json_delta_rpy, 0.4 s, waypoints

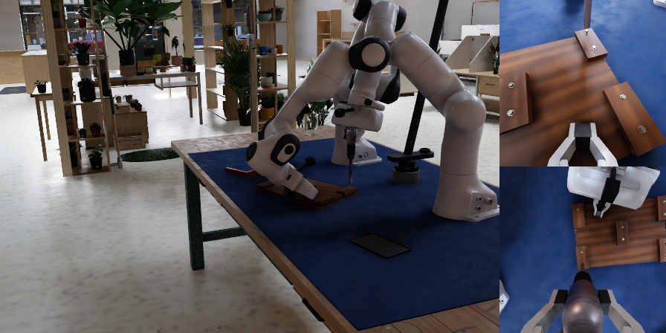R 276 60 213, 34 12 -93, 34 -94 0, 34. L 447 69 30, -77 -7 -64, -10 100 0, 0. Camera 1180 1678 610, -30 -92 -26, -95 32 -3

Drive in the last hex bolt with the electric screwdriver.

{"right": {"position": {"x": 0.1, "y": -0.3, "z": -8.9}, "rotation": {"roll": 0.1, "pitch": 0.0, "yaw": 0.1}, "grip": 0.00}, "left": {"position": {"x": -1.4, "y": 0.9, "z": -4.0}, "rotation": {"roll": -0.1, "pitch": 0.0, "yaw": -0.1}}}
